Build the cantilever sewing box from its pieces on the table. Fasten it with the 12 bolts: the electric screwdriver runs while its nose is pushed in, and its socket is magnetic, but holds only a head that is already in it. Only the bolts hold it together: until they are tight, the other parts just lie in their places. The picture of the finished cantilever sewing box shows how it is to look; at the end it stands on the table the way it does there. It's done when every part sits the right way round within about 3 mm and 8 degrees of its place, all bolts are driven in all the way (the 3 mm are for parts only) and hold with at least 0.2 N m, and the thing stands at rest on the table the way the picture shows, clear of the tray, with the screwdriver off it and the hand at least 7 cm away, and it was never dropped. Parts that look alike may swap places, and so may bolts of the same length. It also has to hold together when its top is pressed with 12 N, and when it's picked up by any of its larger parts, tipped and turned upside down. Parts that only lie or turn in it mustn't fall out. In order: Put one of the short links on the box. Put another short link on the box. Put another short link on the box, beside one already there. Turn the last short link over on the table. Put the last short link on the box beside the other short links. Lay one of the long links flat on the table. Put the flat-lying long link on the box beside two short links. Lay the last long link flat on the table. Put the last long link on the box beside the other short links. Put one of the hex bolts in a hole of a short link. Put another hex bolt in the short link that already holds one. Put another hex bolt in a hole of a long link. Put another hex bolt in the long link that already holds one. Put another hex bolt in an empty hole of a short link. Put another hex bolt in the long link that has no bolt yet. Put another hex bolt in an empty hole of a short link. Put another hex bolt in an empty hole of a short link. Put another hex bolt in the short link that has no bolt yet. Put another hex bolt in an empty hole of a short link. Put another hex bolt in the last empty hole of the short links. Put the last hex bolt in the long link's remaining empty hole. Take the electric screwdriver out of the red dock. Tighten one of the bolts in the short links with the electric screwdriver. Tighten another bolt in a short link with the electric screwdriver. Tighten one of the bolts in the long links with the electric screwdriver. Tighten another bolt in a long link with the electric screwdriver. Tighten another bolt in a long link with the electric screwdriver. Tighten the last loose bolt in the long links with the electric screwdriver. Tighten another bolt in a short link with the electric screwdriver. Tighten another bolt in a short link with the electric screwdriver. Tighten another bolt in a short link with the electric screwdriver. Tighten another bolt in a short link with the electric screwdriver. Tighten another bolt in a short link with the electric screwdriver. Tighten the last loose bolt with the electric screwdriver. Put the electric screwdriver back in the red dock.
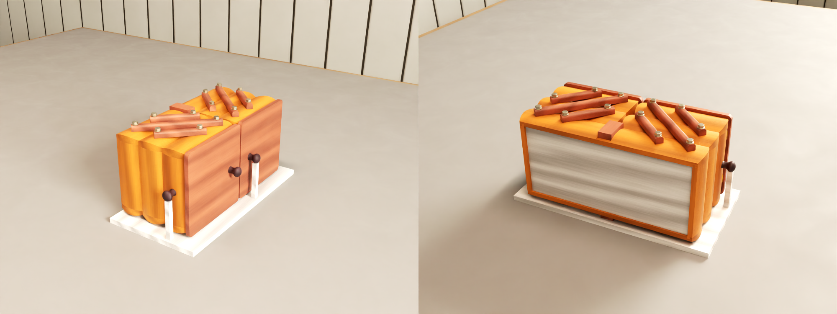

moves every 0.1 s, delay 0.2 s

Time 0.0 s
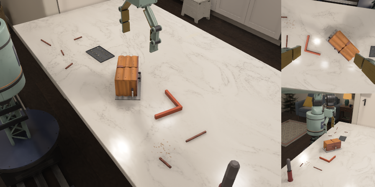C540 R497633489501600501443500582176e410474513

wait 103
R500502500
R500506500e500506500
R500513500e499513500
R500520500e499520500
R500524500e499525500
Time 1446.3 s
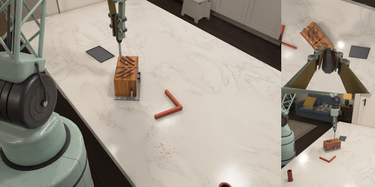C540 R475641522501600504433498574028e449465449

hold
hold
hold
hold
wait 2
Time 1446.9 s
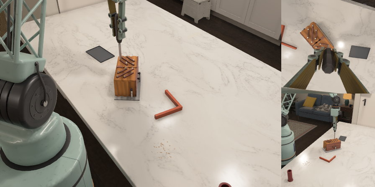C540 R475641522501600504433498574028e449465449

hold
hold
hold
hold
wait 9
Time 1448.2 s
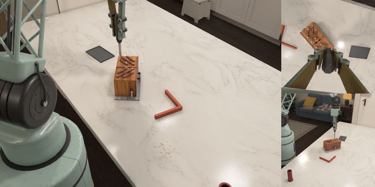C540 R475641522501600504433498574028e449465449

hold
hold
hold
hold
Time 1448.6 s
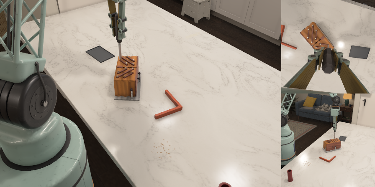C540 R475641522501600504433498574028e449465449

R500501500
R500501499
R500501499500506500500
R499501499500515500500
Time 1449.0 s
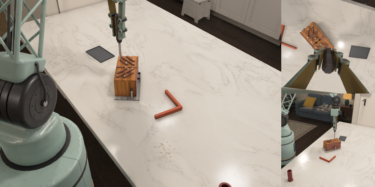C540 R475641522501600504433498574028e449465449

R499500500499525500500
R499501501499534501500
R500501501500538501500
R499501500500539501500
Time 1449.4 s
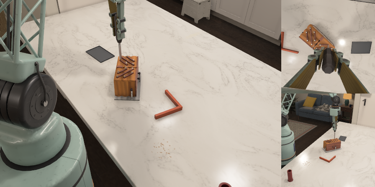C540 R474641522503600504455498589028e448465449

R498501500500539500500
R499502500499539500500
R500502500499539501500
R501501500500539501500
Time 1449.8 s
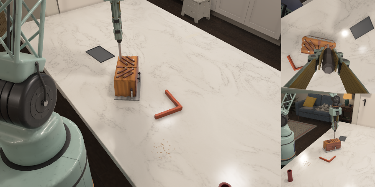C540 R474641522505600503512497599028e447466450

R500501500500538501500
R500501501499531500500
R500502501499522500500
R500501500499512501500
